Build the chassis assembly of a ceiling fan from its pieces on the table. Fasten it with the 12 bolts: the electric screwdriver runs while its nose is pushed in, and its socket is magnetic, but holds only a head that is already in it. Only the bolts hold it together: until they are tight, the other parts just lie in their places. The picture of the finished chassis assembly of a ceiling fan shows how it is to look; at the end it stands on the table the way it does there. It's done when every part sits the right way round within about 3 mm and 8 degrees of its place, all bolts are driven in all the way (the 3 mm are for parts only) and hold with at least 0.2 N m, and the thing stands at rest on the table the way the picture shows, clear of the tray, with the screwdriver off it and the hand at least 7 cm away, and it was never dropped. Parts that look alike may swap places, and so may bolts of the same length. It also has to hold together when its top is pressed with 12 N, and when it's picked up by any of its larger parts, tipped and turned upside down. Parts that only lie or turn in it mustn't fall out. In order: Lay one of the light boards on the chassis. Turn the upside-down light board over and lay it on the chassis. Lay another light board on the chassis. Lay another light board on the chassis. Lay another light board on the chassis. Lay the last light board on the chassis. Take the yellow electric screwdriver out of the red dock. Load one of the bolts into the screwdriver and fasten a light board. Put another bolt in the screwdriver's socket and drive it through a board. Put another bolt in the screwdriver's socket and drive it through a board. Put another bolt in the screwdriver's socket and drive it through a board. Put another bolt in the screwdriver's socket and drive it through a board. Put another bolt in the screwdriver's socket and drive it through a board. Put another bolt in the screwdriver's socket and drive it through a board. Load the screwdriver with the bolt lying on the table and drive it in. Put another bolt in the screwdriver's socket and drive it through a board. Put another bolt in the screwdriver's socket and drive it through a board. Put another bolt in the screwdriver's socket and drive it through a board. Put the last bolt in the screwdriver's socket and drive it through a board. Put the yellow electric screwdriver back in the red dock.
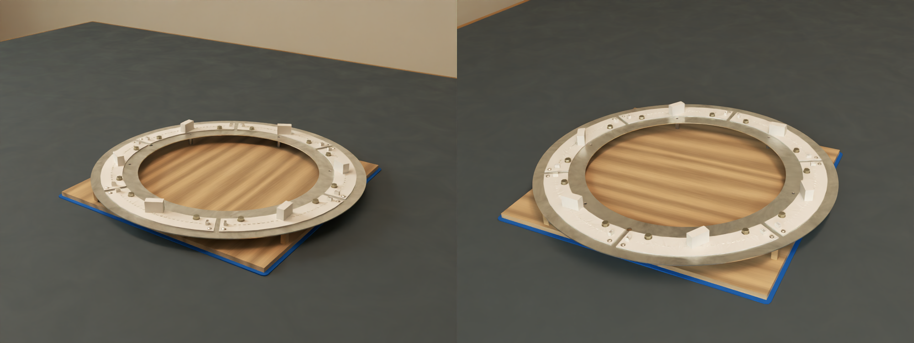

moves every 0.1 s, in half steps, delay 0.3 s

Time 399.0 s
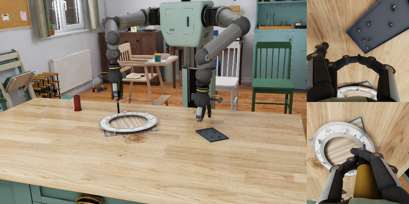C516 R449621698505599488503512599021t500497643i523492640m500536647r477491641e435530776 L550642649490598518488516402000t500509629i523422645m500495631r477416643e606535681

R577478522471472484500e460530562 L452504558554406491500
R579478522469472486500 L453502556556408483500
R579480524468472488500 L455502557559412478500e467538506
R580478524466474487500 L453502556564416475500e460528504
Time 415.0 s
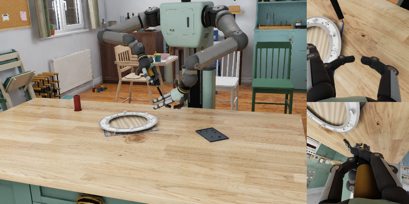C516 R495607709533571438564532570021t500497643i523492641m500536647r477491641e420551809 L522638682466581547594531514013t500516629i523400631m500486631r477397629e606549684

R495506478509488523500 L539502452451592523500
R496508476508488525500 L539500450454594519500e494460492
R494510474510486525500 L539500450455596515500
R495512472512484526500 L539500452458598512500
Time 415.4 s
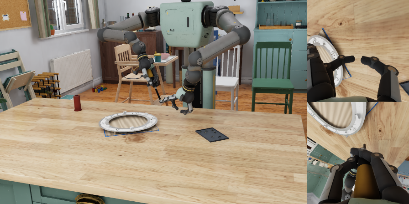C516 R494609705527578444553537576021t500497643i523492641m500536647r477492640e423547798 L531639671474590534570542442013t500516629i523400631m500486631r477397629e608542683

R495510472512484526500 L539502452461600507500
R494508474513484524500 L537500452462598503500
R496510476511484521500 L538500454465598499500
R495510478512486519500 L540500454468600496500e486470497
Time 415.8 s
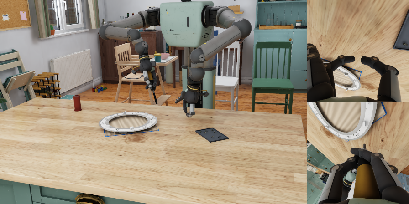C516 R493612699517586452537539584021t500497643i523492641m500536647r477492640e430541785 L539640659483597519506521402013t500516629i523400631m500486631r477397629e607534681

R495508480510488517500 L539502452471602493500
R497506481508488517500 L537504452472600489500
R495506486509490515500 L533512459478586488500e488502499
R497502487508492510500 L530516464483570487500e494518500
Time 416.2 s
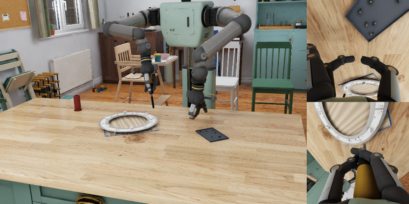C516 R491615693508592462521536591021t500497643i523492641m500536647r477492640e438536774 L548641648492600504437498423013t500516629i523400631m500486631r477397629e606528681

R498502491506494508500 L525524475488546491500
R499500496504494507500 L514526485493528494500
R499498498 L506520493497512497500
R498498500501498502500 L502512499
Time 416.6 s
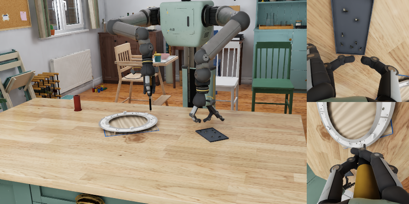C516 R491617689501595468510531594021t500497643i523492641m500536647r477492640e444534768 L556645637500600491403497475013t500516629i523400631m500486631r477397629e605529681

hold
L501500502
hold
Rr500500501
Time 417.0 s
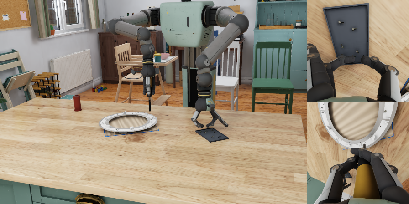C516 R490617688500595470507530595021t500497643i523492641m500536647r477492640e446534766 L557648636501599490402499480013t500516629i523400631m500486631r477397629e604531681

hold
hold
hold
Rr500499499
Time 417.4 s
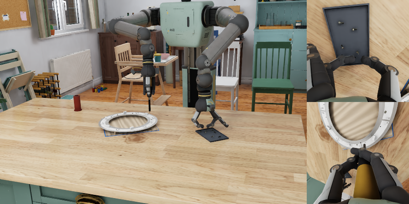C516 R490617688500595470507530595021t500497643i523492641m500536647r477492641e446534766 L557649636500599490402498480013t500516629i523400631m500486631r477397629e604531681

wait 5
Rr500501500
hold
hold
hold
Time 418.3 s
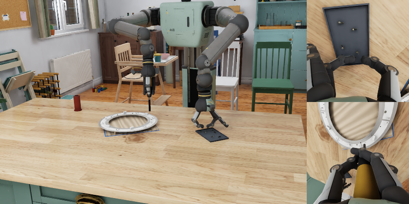C516 R490617688500595470508530595021t500497643i523492641m500536647r477491641e446534766 L557649636500599490402498480013t500516629i523400631m500486631r477397629e604531681

hold
hold
hold
hold
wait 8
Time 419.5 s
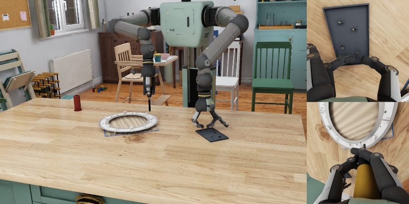C516 R490617688500595470508530595021t500497643i523492641m500536647r477492641e446534766 L557649636500599490402498480013t500516629i523400631m500486631r477397629e604531681

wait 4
Rr500500501
R501500504 L499498504
R501504502 L500504502500498500500
R500510500 L500512502500496500500
R498516500r500499499 L500520502500492500500
R500518500498500500500 L500522500500492500500
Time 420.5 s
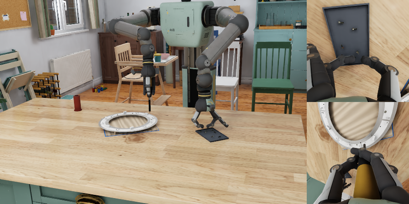C516 R490618688500595470508530595021t500497643i523492641m500536647r477492642e446534766 L557650636501599490402498479013t500516629i523400631m500486631r477397629e603531681

R500514500 L502516500
R500508502 L500510502498498500500
R500504502r500501500 L500504502
R500504502 L499502504t500497500i500498498m500503500
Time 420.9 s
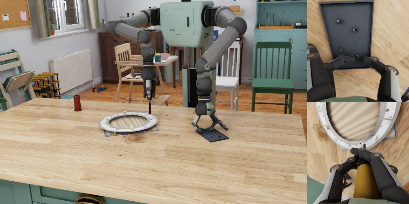C516 R490622687500595469508531595021t500497643i523492641m500536647r477491641e446536766 L557654635501599490403499475013t500516629i523400631m500486631r477397629e601535681

R499502504 Lt500495500m500505500
R501500504
R500500506 Lt500496500m500505500
Lt500497500m500504500
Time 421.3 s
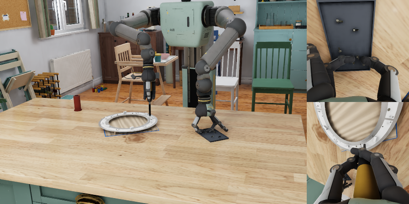C516 R490623687500595469508531595021t500497643i523492641m500536647r477492641e447537766 L557655635501599489403498475008t500514629i523400632m500488630r477397629e601535681

R500500508 Lt500497500m500504500
R500500508 Lt500497500m500504500
R500500508 Lt500497501m500503501
R500498502504500501500 Lt500499500m500500501
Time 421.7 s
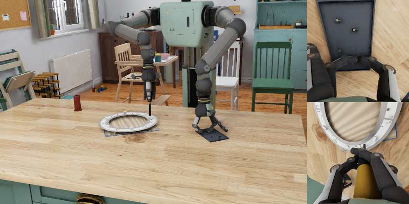C516 R490623688500595469508531595021t500497643i523492640m500536647r477492641e446537767 L557655635501599489403498475000t500510628i523401632m500493630r477397629e601535681

R498498493510500501500 L501498504m500503498r500502502
R498498485517500498500 L503496505t500498498i500501500m500506496r500506505
R498498483519500499500 L501494502t500497497i500504503
R500498484521500499500 L500486502t500496497i500506505m500507496r500506505
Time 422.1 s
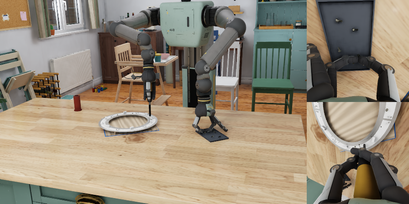C516 R490624688500596472507528596021t500497643i523492640m500536647r477492641e448537765 L557655635501599489403499475000t500509629i523401632m500494631r477397629e601535681

R500498484521500499500 L499476504i500505503r500506505
R500496485516500500500 L500470502i500503502r500506505
L500472502m500507496r500507505
L501480502i500506503r500507505
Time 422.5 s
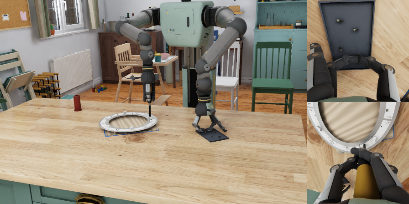C516 R490625683501599486508514599021t500497643i523492640m500536647r477492641e459535758 L557652636501599489403499475000t500509628i523408638m500495630r477404634e602534681

L499488504i500505503r500506504
Li500505503r500506503
Li500505503r500504502
Rr500500501 Li500504502r500503502
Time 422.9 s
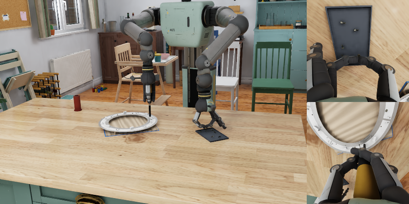C516 R490624682500599490508510599021t500497643i523492640m500536647r477492641e463535756 L557649635501599489403498475000t500509628i523414641m500495630r477411640e604531681

Lr500505502
R499498504 Li500502501r500504502
R499502504 Li500502501r500502501
R499506504r500499499 Li500502501r500503501
R501510504
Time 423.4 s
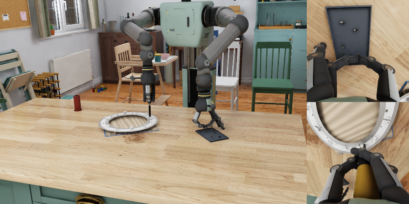C516 R490625682500599490508510599021t500497643i523492640m500536647r477492642e463535756 L557649635501599489403499475000t500509628i523418644m500495630r477419644e603532681

R501512504 Lr500502501
Li500501500r500501501
R500506506r500501500
R499506506 Li500501500
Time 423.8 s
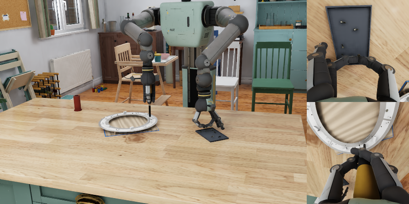C516 R490626682500599490508510599021t500497643i523492640m500536647r477491641e464535756 L557648636501599489403499475000t500509628i523420645m500495630r477421645e603532681

R499508506 Li500501500
R497508505 Lr500499499
hold
R499508504 Lr500500499
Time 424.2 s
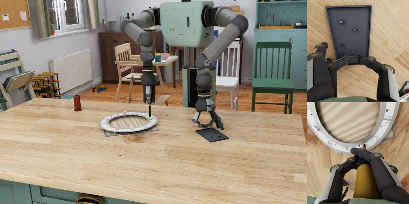C516 R490626682500599490508510599021t500497643i523492640m500536647r477491641e464535756 L557649636501599489403499475000t500509628i523422645m500495630r477422645e603532681

Lr500501500
R501508504
R501508504
hold
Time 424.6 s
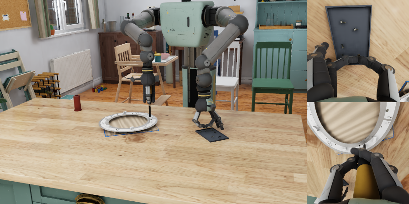C516 R490626682501599490508510599021t500497643i523492640m500536647r477492641e464536756 L557649636501599489403499475000t500509628i523422645m500495630r477422645e603532681

R499508506500500498500
R499510506
hold
R500508506502500500500
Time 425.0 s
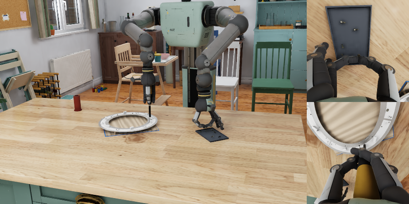C516 R490626682500599490507510599021t500497643i523492640m500536647r477492641e464536755 L557649636501599489403499475000t500509628i523422645m500495630r477422645e603532681

hold
R500508506502500500500
R500510506
R500510506502500499500
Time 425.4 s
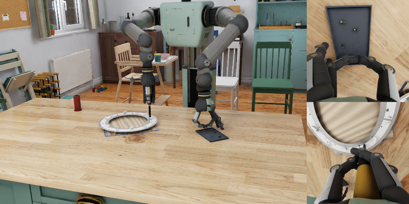C516 R490626682501600491508509599021t500497643i523492640m500536647r477492641e465536755 L557649636501599489403499475000t500509628i523422645m500495630r477422645e603532681

hold
R500508508502500499500
R500508508
R500510508i500501501
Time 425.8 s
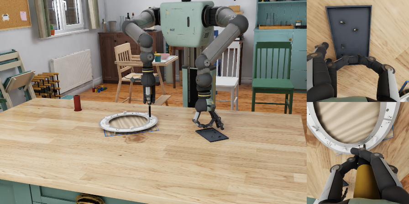C516 R490627682501600491508508599021t500497643i523492640m500536647r477492641e466536755 L557649636501599489403499475000t500509628i523422645m500495630r477422645e603532681

R500510508502500500500
hold
hold
hold
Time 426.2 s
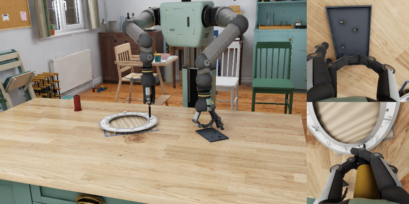C516 R490627682501600492508508599021t500497643i523492641m500536647r477492641e466536755 L557649636501599489403499475000t500509628i523422645m500495630r477422645e603532681

Ri500500499
hold
hold
Ri500500501
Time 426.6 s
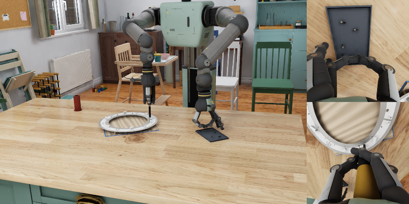C516 R490627682501600492507508599021t500497643i523493641m500536647r477492641e466536755 L557649635501599489403499475000t500509628i523422645m500495630r477422645e603532681

Ri500501501
Lt500496498
hold
hold
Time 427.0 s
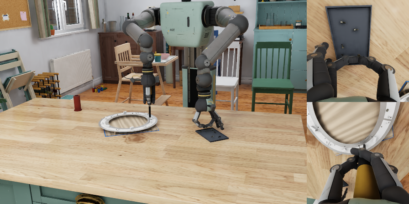C516 R490627682501600492507508599021t500497643i523492640m500536647r477492641e466536754 L557649636501599489403499475000t500509628i523422645m500495630r477422645e603532681

hold
hold
Ri500499500
hold
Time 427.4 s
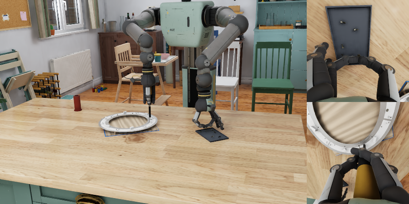C516 R490627682501600492507508599021t500497643i523493641m500536647r477492641e466536754 L557649636501599489403499475000t500509629i523422645m500495630r477422645e603532681

hold
hold
hold
hold
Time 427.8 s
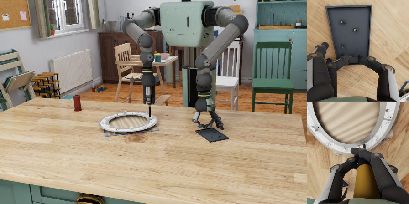C516 R490627682501600492507508599021t500497643i523492641m500536647r477492641e466536754 L557649636501599489403499475000t500509629i523422645m500495630r477422645e603532681

hold
hold
hold
hold
Rr500500501
hold
hold
hold
Rr500499499
hold
hold
hold
Rr500501500
hold
Ri500499499
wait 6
L499492504
R500508508 L496486507
R500506508 L492478515503490503500
R500504508i500501500 L484472521507476506500
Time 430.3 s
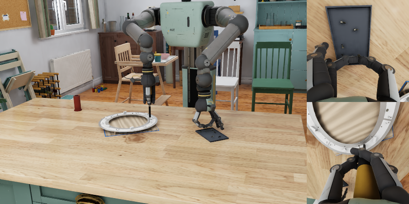C516 R490627682501600492507508599021t500497643i523492640m500536647r477492641e466536754 L557648636501599489403498475000t500509629i523422645m500495630r477422645e603531681

R500498508 L478472530514456510500
R500494508 L472478538521436514500
R500490508 L468488544527418515500
R501484511500498498500 L465496547534408513500
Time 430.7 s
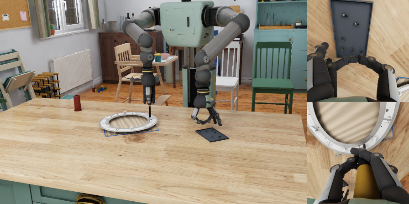C516 R490626682501600492507508599021t500497643i523492640m500536647r477492641e466535755 L554643640498600495410496457000t500509629i523422645m500495630r477422645e606530681

R504474517495494495500 L465500549539402508500
R506468524492488492500 L464500551543400503500
R505470528486484490500 L464498551546402497500
R511470532481480487500 L464500551549402494500
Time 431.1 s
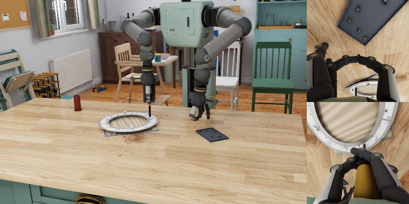C516 R491623683502599490506510599021t500497643i523493640m500536647r477492641e461534756 L546642649486598514456507410000t500509629i523422645m500495630r477422645e607536682

R513474538475476485500 L465502549552408488500
R514476543471472484500 L465502549556410483500
R515476545469470486500 L463500548559414478500
R517476548466470487500 L463502548562416474500e463536507
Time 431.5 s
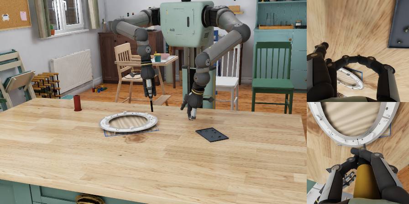C516 R494617690515596475490527596021t500497643i523493640m500536647r477492641e445535767 L537642661472589537534545417000t500509629i523422645m500495630r477422645e606544683

R517476548464470487500 L463502550564420469500e459528506
R517476546462472488500 L464502551567424465500e459522506
R518476544461476490500 L464500551570428460500e453522507
R517482539465478493500r500499500 L467500549573432457500e450524510
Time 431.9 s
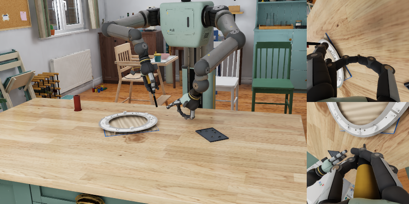C516 R497612699531584456474552581021t500497643i523493640m500536647r477492641e429540785 L529643672461574554580557479000t500509629i523422645m500495630r477422645e600552684

R514488533468480494500 L465494549568440457500e458522512
R514490526472484495500 L466486551562450460500e475518510
R514494520478488497500 L469478550549464469500
R511498513484492498500 L472474545532478479500
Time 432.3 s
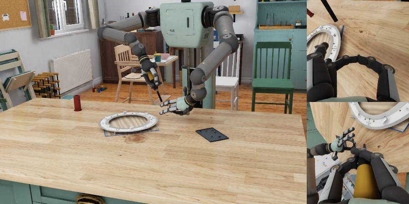C516 R501608706543570442465572561021t500497643i523493640m500536647r477492641e421546803 L521642682452557567587523543000t500509629i523422645m500495630r477422645e593557686

R507500506 L480478530517490488500e510504501
R506502501496498499500 L489486520507496496500
L495492511
hold
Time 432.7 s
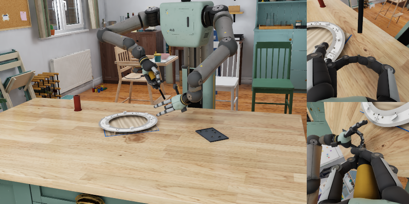C516 R503608708546563438464577552021t500497643i523493640m500536647r477492641e420550809 L516638689450549571582500558000t500509629i523422645m500495630r477422645e594560687

Ri500500501 L499498506
Lm500508495
hold
Ri500499500 L501498502
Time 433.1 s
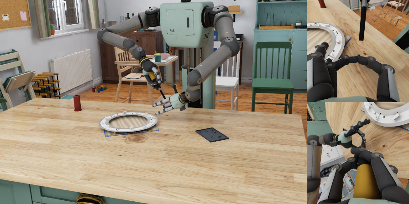C516 R504608708547563438464578551021t500497643i523493640m500536647r477492641e420551809 L515637690449548571581499558000t500509629i523422645m500495630r477422645e596560687

Ri500499499
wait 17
Rr500499499
Rm500472493
hold
hold
hold
hold
hold
Rr500500501
hold
hold
Rr500499499
hold
hold
hold
hold
hold
hold
hold
hold
hold
hold
L500494506
L499486512498500500500
L498478516
R501498502 L496478517498500500500
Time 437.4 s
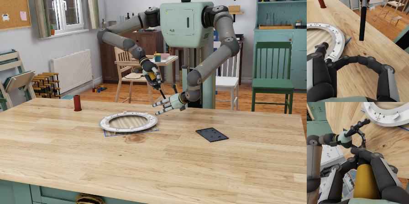C516 R503609708547563438464578551021t500497643i523493641m500536647r477491641e420551809 L515637691449548571581500558000t500509629i523422645m500495630r477422645e596560687

L494482515
L493486513
L496488509
L496490509
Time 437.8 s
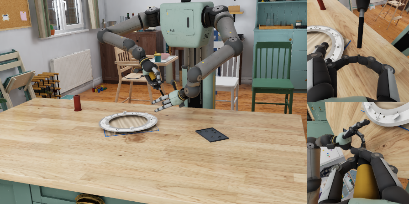C516 R504609708547563438464578551021t500497643i523493641m500536647r477491641e420551809 L514633693450550571581500558000t500509629i523422645m500495630r477422645e601560687

L498492508
L498492508
L499494506
L497496505
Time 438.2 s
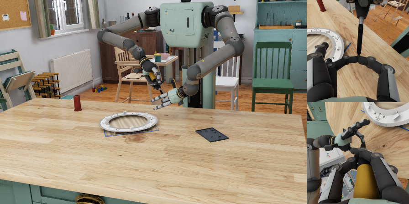C516 R504609708547563438464578551021t500497643i523493641m500536647r477491641e420551809 L513631695450550571581500558000t500509629i523422645m500495630r477422645e602560687

L496498507
hold
R500498500503504497500 L499498506497502497500
R500498500509514490500 L500496506486502490500
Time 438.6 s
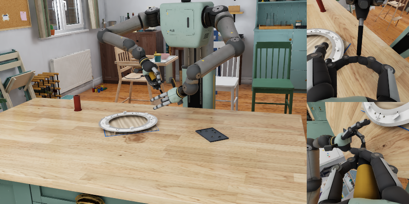C516 R503609708547563438464578551021t500497643i523492641m500536647r477491641e420551809 L512631695450550571581500558000t500509629i523422645m500495630r477422645e602560687

R499498498513522483500e502502499 L501494504477500484500
R499498498514526479500 L501492502473500483500
R496498499516528477500 L501492502473500483500
R496500499517530475500 L501494504479500484500
